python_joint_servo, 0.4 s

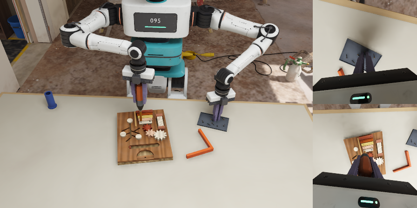R joints 95 22 -93 99 -85 88 -94, 432 -53 179, 0 0 -100, 17 99 0, 33. L joints 78 71 -105 118 -107 69 -109, 356 323 15, 0 0 -100, -35 94 0, 7. Torso joints 353. Base. Camera 1364 76 975, -75 -4 -66, -6 100 0
right.servo_j([1.664, 0.388, -1.617, 1.727, -1.486, 1.543, -1.635])
right.gripper.move(0.033)
left.servo_j([1.353, 1.234, -1.824, 2.059, -1.861, 1.212, -1.900])
left.gripper.move(0.007)
torso.move(0.353)
base.move(0.000, 0.000, 0.000)

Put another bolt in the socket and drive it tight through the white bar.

right.servo_j([1.666, 0.387, -1.616, 1.734, -1.485, 1.546, -1.626])
right.gripper.move(0.023)
left.servo_j([1.350, 1.231, -1.826, 2.055, -1.862, 1.208, -1.901])
left.gripper.move(0.009)
